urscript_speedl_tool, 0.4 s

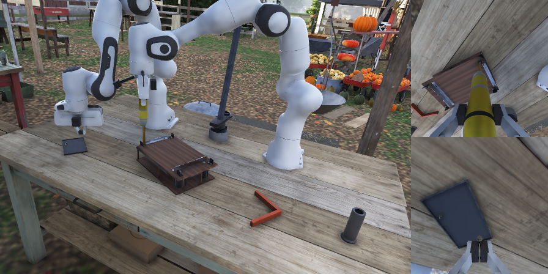R -520 573 1162, 3 100 -2, 99 -3 10, 2. L -219 370 1070, 2 100 -1, -24 1 97, 34. Camera 648, 3 43 90, 100 -8 0

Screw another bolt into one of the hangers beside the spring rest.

speedl(in_tool([-0.008, 0.032, -0.040, -0.17, -0.04, 1.20]), a=5) # right
rq_move(255) # right
speedl(in_tool([0.000, 0.000, 0.000, 0.00, 0.00, 0.00]), a=5) # left
rq_move(255) # left
